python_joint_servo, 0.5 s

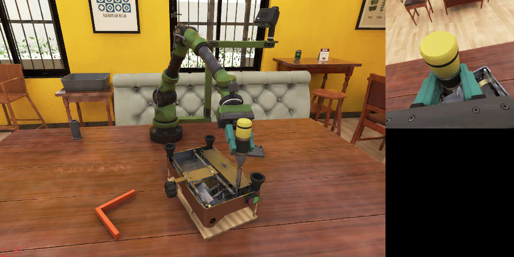R joints -41 23 -18 97 -68 20 -103, 563 193 241, 83 0 -55, 0 -100 -1, 37. Camera 1075 -6 535, -90 12 -42, 13 99 1
arm.servo_j([-0.714, 0.408, -0.314, 1.698, -1.190, 0.351, -1.792])
arm.gripper.move(0.037)

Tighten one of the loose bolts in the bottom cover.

arm.servo_j([-0.708, 0.417, -0.309, 1.694, -1.184, 0.353, -1.801])
arm.gripper.move(0.028)
